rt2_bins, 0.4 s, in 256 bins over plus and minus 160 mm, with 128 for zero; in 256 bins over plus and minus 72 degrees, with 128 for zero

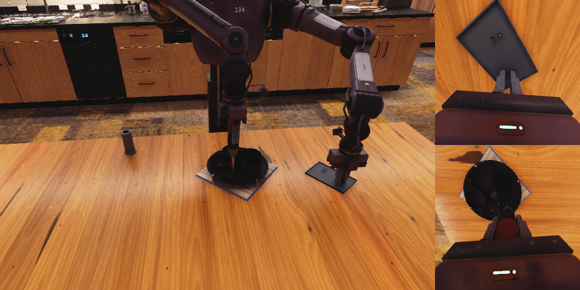R 500 -27 950, 0 0 -100, 99 12 0, 37. L 548 338 778, 0 0 -100, 2 100 0, 10. Base. Camera 1251 -133 1420, -83 6 -55, 8 100 -1

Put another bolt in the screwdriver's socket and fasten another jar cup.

0 128 128 128 128 128 128 191 134 128 126 128 128 128 232 128 128 128
